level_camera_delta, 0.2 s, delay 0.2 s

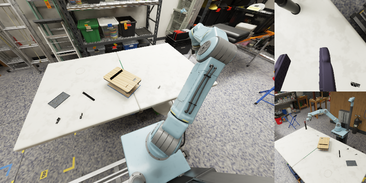R 473 395 641, 46 88 -8, -18 0 -98, 46. Base. Camera 681, 0 78 62, 100 0 0

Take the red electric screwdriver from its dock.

R501500500 B500393500
